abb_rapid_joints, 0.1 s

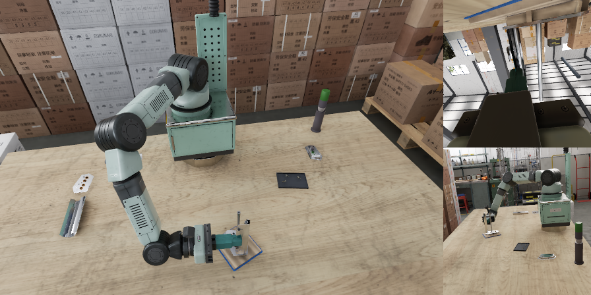R joints 36 86 27 79 54 74 26, 503 42 97, 9 100 -2, -100 9 -1, 0. Camera 904 -67 800, -75 13 -65, 18 98 -1
MoveAbsJ [35.6,86.1,27.1,79.5,53.9,74.0,26.2], vmax, fine, tool0;
g_MoveTo 0.0;

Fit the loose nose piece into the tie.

MoveAbsJ [35.6,86.0,27.1,79.7,53.8,73.7,25.9], vmax, fine, tool0;
